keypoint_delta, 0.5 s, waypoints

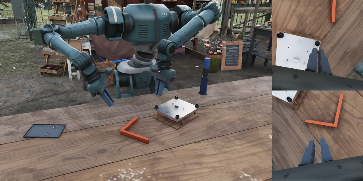R -107 437 860, 49 87 5, -10 11 -99, 16. L 105 425 930, -12 99 -2, -70 -7 71, 6. Base. Camera 557, 0 41 91, 100 0 0

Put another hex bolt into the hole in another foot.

R409508478461522481441521487 L478533498535503500524499507 B500500500
